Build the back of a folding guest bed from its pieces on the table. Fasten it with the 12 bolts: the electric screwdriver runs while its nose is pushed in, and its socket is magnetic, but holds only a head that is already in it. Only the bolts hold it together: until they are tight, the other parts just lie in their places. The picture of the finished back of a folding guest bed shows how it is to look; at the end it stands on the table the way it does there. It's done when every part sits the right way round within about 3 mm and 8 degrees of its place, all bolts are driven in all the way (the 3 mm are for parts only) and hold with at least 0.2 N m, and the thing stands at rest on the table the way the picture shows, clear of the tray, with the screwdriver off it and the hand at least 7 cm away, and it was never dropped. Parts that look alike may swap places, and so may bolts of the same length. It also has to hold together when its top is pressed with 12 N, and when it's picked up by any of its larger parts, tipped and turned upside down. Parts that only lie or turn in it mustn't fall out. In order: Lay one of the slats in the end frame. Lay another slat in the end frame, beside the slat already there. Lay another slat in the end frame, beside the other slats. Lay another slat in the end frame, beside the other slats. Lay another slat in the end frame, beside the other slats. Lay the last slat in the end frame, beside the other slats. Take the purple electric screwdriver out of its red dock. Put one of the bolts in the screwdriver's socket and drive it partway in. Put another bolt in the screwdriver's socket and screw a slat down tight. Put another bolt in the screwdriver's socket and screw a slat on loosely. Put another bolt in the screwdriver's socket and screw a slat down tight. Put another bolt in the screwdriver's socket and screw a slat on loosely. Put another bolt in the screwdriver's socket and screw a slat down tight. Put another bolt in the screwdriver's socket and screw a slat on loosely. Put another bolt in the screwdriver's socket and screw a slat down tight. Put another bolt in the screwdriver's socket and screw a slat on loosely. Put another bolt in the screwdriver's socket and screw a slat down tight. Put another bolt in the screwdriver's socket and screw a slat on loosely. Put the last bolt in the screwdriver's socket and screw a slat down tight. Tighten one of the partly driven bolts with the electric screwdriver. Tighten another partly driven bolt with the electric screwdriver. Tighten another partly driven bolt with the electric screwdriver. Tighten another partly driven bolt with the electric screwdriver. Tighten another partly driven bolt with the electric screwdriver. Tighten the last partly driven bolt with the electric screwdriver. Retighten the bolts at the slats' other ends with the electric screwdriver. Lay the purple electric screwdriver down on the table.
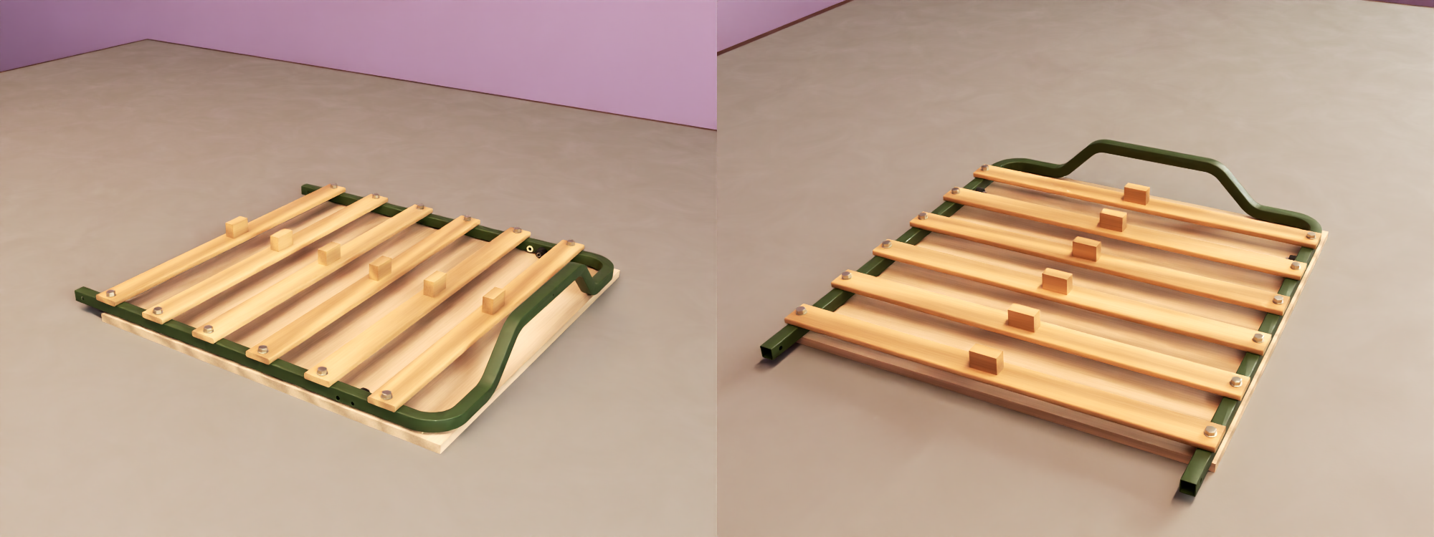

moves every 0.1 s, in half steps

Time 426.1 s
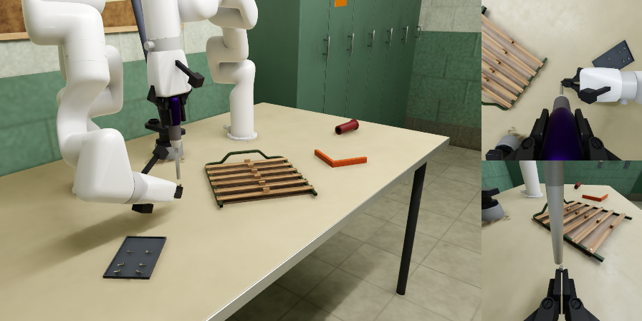C522 R454616484549544575584500446002e406498491 L457566488506600493439498421036e487508593

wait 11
L502502499
L504506499
L504512499500498500500
L504512499500496500500
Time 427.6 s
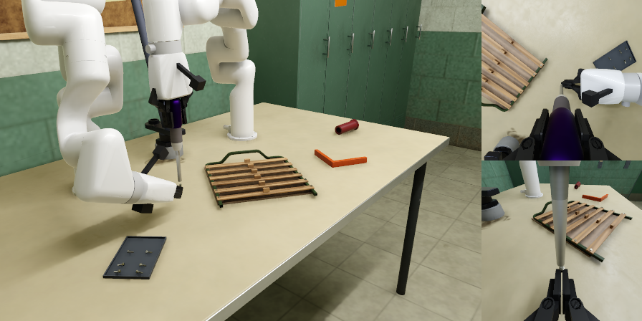C522 R454616484549544575584500446002e406498491 L457568488506600493440498420036e487508593

L502510499
L502508499
L500506500
L500502500
